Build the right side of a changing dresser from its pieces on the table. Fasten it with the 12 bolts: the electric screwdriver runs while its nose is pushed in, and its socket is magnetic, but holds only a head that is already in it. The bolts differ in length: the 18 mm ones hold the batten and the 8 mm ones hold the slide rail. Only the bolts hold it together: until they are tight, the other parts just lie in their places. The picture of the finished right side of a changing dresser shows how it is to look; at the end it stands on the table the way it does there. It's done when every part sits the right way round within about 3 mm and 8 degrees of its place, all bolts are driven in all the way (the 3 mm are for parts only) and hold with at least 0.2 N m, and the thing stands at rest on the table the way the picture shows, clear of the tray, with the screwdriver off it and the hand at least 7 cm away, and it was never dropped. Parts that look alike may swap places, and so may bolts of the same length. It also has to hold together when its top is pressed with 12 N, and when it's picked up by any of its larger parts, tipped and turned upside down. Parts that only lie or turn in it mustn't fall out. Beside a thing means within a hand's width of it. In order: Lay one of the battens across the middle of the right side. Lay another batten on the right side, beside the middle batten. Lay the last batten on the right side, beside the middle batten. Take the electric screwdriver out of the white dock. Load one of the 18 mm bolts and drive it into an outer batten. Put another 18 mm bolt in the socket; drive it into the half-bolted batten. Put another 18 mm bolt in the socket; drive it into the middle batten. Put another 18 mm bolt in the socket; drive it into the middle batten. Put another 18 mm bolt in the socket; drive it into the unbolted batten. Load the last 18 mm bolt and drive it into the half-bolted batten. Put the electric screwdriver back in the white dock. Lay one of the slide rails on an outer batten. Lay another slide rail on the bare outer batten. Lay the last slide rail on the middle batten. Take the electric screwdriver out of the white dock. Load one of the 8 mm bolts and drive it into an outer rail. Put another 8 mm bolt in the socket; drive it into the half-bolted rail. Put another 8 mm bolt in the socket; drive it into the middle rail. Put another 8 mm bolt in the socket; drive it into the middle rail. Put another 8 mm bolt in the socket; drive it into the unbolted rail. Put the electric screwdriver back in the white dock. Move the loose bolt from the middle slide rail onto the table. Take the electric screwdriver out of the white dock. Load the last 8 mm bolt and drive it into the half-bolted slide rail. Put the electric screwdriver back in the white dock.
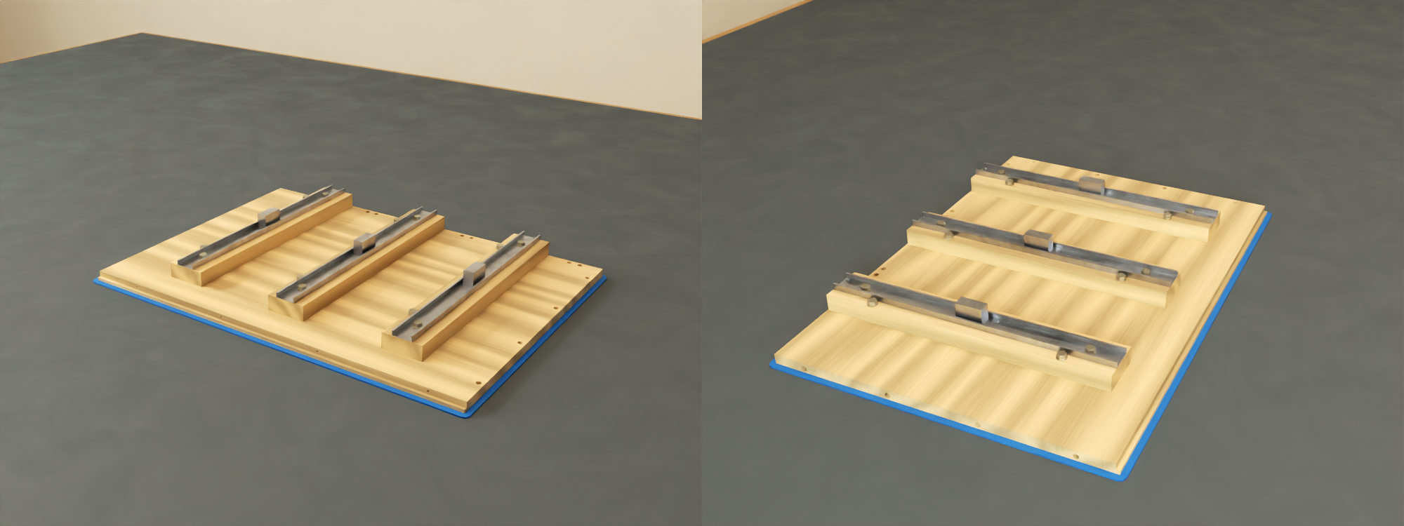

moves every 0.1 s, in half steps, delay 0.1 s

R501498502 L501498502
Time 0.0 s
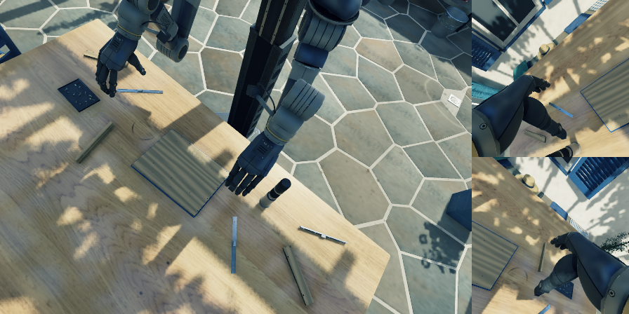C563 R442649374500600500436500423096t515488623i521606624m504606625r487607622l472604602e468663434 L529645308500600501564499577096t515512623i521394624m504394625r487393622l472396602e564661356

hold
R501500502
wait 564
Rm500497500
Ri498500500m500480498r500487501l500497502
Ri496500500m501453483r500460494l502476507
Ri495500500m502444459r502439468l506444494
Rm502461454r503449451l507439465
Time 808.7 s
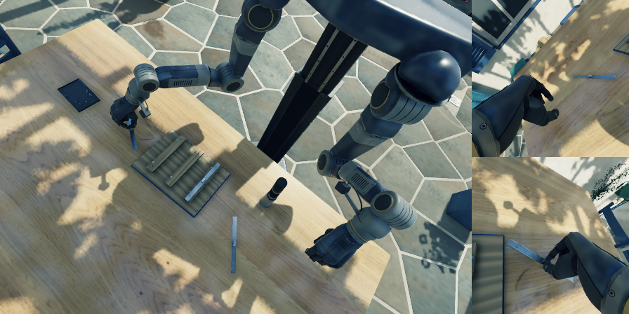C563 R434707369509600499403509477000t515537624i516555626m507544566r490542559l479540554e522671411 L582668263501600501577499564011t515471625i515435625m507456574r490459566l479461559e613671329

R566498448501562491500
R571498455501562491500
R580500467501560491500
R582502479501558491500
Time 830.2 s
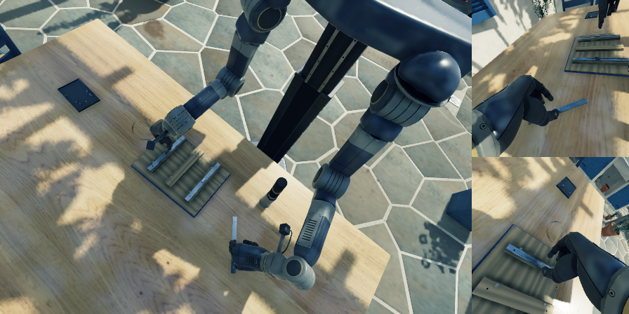C563 R467706354515598489423519561011t515528625i515565625m506543574r490540566l479539560e522671407 L537707268498593537600502500011t515471625i515435625m507456574r490459566l479461559e603665312

hold
hold
L500498500
hold
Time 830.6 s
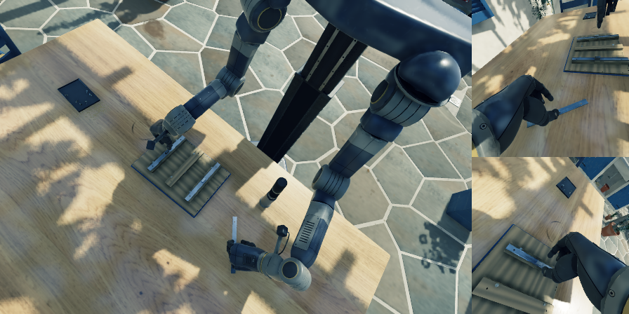C563 R467706354515598489423519561011t515528625i515565625m506543574r490540566l479539560e522671407 L536708268499593538600502498011t515471625i515435625m507456574r490459566l479461559e602665311

hold
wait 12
L501502502
L501512502
L501524502
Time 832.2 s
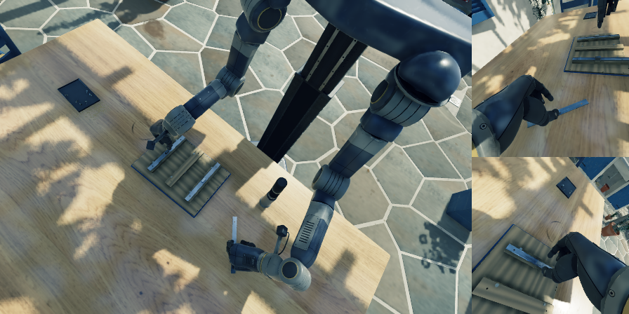C563 R467706354515598489423519561011t515528625i515565625m506543574r490540566l479539560e522671407 L535708268499593538600502498011t515471625i515435625m507456574r490459566l479461559e602665311

L501540504
L501550504
L501546502
L500534500499502503500
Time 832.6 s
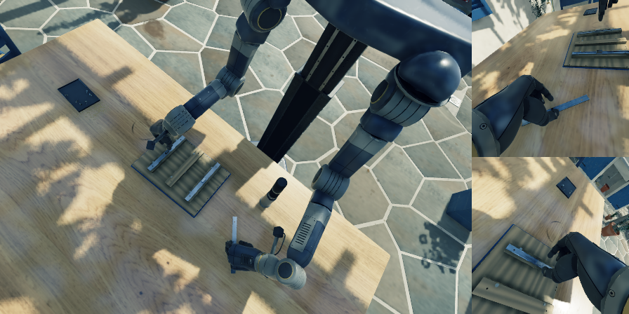C563 R467706354515598489423519561011t515528625i515565625m506543574r490540566l479539560e522671407 L535717269499593538600502498011t515471625i515435625m507456574r490459566l479461559e602665311

L503520501
L503510501
hold
hold
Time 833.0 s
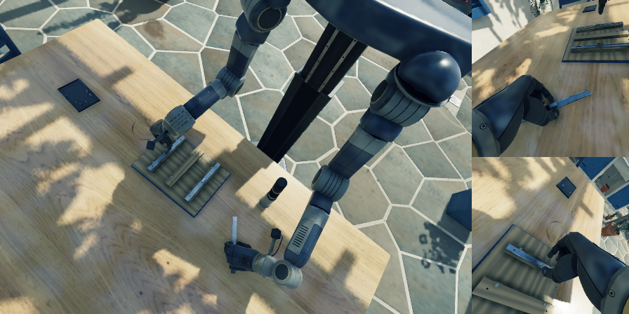C563 R467706354515598489423519561011t515528625i515565625m506543574r490540566l479539560e522671407 L535722268498593538600503497011t516471625i515435625m507456574r490459566l479461559e602664310

Lt499495500i500505500
hold
Lt499494500i500505500
Lt499494499i501506500
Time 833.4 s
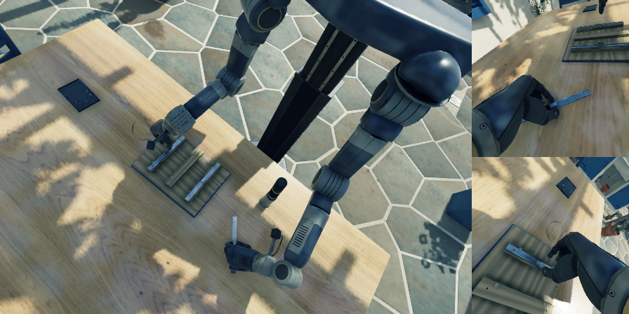C563 R467706354515598489423519561011t515528625i515565625m506543574r490540566l479539560e522671407 L535722268498593537600503497007t516470625i515439626m507456574r490459566l479461559e602664310

Lt499494499i501505500
Lt499494500i501506500
Lt499496500i500501500
Lt499498499i500504499
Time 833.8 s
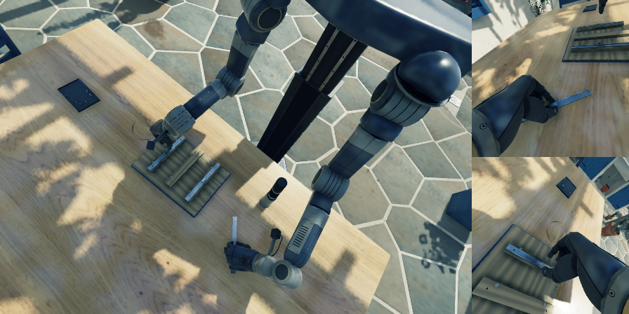C563 R467706354515598489423519561011t515528625i515565625m506543574r490540566l479539560e522671407 L535722268498593537600503497000t516465625i516443626m507456574r490459566l479461559e602664310

Lt499495497i501507497m500500497r500500497l500500498
hold
Lt499493498i501508498m500500497l500500497
Lt500493499m500500497r500500497
